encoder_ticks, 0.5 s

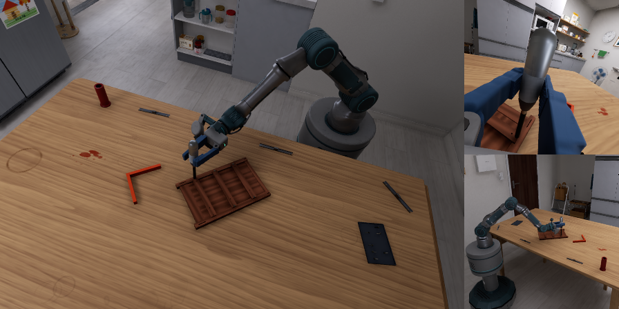R joints 52 45 94 141 54 24, 625 -560 164, 93 -37 -4, -37 -93 0, 29. Torso joints 11. Base. Camera 1111 -303 887, -60 -13 -79, -32 94 9
2642,2561,3120,3649,2659,2325,29,11,0,0,2048

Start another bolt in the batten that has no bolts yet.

2642,2563,3121,3648,2660,2325,0,11,0,0,2048
